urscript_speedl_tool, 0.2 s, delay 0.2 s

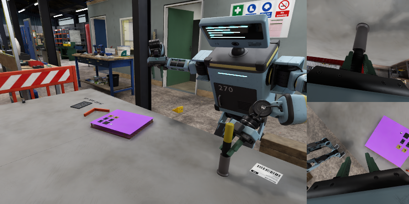R 30 229 1192, 10 92 -37, -97 0 -26, 44. L 286 415 630, -65 71 -27, 38 0 -92, 30. Base. Camera 523, 0 32 95, 100 0 0

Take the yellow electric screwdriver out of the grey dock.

speedl(in_tool([0.000, 0.000, 0.000, 0.00, 0.00, 0.00]), a=5) # right
rq_move(153) # right
speedl(in_tool([-0.033, -0.002, -0.027, 0.00, 0.00, 0.00]), a=5) # left
rq_move(254) # left
set_base([0.000, 0.000, 0.00])
